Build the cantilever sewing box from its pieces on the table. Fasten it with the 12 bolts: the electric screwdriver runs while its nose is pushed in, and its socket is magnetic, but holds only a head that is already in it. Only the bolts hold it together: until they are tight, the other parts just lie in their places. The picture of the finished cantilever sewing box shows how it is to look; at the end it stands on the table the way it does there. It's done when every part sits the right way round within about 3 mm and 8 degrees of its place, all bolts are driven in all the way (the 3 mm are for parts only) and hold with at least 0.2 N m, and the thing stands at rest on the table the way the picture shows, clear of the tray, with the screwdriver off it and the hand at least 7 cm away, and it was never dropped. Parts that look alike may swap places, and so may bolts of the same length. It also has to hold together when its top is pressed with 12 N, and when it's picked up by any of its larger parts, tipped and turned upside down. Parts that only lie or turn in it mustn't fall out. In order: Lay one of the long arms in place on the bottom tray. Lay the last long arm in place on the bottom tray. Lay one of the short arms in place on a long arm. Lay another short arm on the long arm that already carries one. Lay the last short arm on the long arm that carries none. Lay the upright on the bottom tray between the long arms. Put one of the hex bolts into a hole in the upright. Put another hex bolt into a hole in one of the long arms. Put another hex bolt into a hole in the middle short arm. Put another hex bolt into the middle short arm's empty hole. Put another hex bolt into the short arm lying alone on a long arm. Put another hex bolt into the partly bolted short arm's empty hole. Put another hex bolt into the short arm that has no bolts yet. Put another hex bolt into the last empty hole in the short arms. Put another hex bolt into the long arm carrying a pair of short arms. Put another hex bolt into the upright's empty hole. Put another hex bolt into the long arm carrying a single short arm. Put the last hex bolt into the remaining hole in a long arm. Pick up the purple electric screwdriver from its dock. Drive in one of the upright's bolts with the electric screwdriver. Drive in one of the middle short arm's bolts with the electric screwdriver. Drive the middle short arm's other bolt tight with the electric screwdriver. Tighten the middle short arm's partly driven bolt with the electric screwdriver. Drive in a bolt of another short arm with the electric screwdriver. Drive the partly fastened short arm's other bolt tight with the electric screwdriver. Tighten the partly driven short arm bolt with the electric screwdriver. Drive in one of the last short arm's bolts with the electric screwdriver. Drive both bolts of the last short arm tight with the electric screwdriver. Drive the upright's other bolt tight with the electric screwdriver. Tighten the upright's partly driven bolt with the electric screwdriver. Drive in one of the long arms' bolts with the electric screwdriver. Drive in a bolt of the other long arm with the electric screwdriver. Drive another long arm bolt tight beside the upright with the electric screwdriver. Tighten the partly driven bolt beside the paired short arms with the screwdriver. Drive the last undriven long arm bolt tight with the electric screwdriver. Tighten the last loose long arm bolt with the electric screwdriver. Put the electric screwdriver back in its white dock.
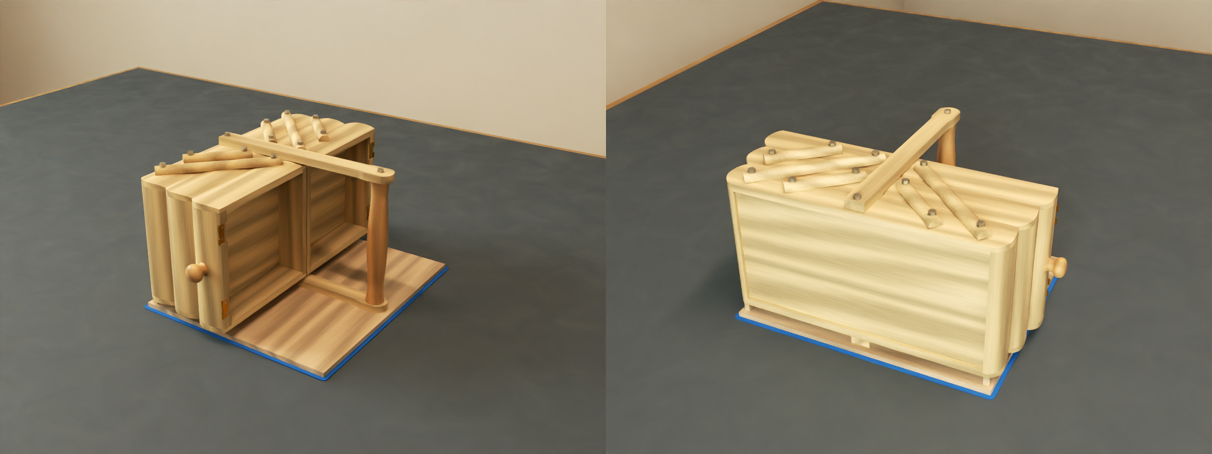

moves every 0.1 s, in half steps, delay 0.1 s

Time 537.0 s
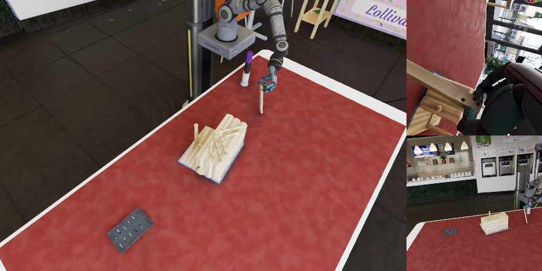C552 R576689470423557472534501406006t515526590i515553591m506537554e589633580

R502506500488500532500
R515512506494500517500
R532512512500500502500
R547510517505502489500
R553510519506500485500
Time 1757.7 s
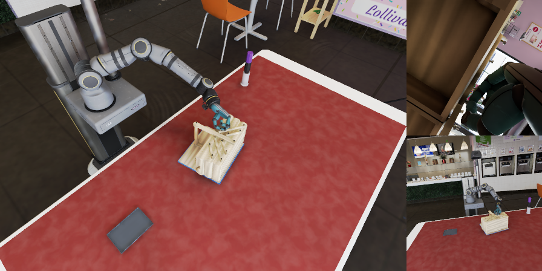C552 R526696411480535408598500479000t515534590i516544591m505537559e441648484

hold
hold
hold
hold
R500502500
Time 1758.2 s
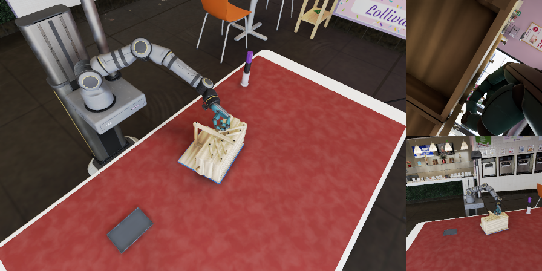C552 R526696411480535408598500479000t515534590i516544591m505537559e441648484

hold
hold
R499500498
hold
hold
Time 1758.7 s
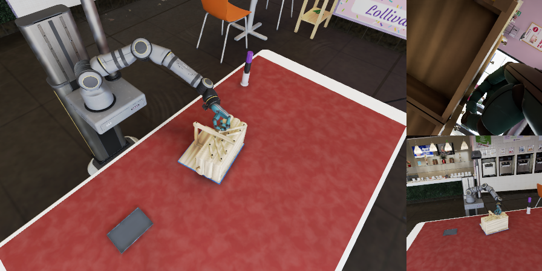C552 R526696411480535408598500479000t515534590i516544591m505537559e441648484

hold
hold
Rt500501499
hold
hold
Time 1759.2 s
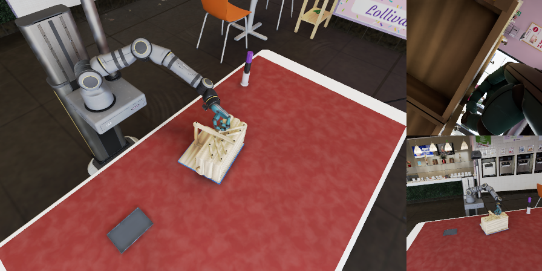C552 R526696411480535408598500479000t515534590i516544591m505537559e441648484

hold
Ri500499500
hold
hold
hold
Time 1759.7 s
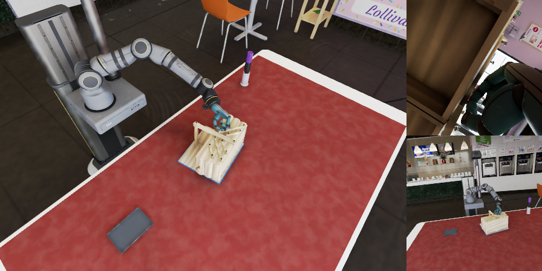C552 R526696411480535408598500479000t515534590i516544592m505537559e441648484

hold
hold
Ri500499499
hold
hold
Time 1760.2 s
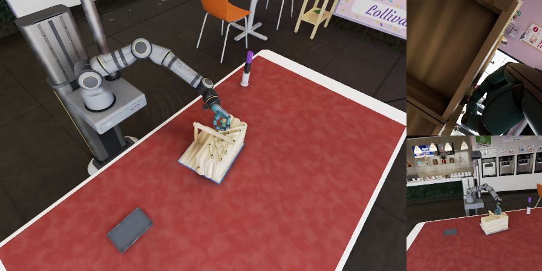C552 R526696411480535408598500479000t515534590i516544592m505537559e441648484

hold
hold
hold
hold
hold
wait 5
